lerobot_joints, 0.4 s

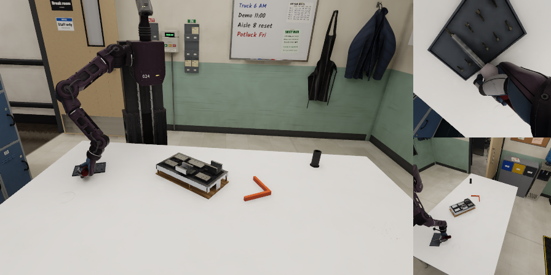R joints 48 58 -110 88 33 -67 -17, 305 -444 24, -5 -94 -33, 11 32 -94, 0, tips 31 54 86, 17 28 62, 4 27 62, -7 23 60, -17 23 59. Torso joints 775. Base. Camera 1461 -366 671, -81 43 -41, 46 89 2
{"j1.pos": 48.3, "j2.pos": 57.6, "j3.pos": -109.9, "j4.pos": 88.3, "j5.pos": 32.8, "j6.pos": -66.8, "j7.pos": -16.6, "grip.pos": 0, "thumb_x.pos": 30.9, "thumb_y.pos": 54.4, "thumb_z.pos": 85.7, "index_x.pos": 16.6, "index_y.pos": 28.1, "index_z.pos": 62.4, "middle_x.pos": 4.4, "middle_y.pos": 26.8, "middle_z.pos": 62.3, "ring_x.pos": -7.1, "ring_y.pos": 22.9, "ring_z.pos": 59.5, "little_x.pos": -17.5, "little_y.pos": 22.7, "little_z.pos": 58.6, "t1.pos": 774.7, "forward.pos": 0.0, "left.pos": 0.0, "turn_left.pos": 0.0}

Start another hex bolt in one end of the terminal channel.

{"j1.pos": 48.1, "j2.pos": 60.6, "j3.pos": -109.3, "j4.pos": 90.6, "j5.pos": 32.0, "j6.pos": -61.0, "j7.pos": -17.6, "grip.pos": 0, "thumb_x.pos": 28.3, "thumb_y.pos": 63.6, "thumb_z.pos": 79.7, "index_x.pos": 19.2, "index_y.pos": 38.1, "index_z.pos": 44.4, "middle_x.pos": 3.9, "middle_y.pos": 36.9, "middle_z.pos": 46.3, "ring_x.pos": -8.2, "ring_y.pos": 35.0, "ring_z.pos": 41.6, "little_x.pos": -19.1, "little_y.pos": 34.7, "little_z.pos": 37.8, "t1.pos": 774.8, "forward.pos": 0.0, "left.pos": 0.0, "turn_left.pos": 0.0}
